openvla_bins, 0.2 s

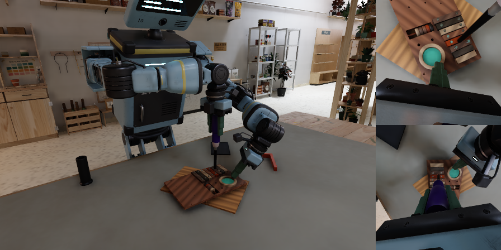R 104 21 785, 5 94 33, 66 22 -72, 34. L 176 185 791, -50 80 32, 12 -31 94, 0. Base. Camera 472, -3 -95 -31

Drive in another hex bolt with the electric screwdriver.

129 128 127 128 123 127 47 128 128 128 128 128 128 0 128 128 128
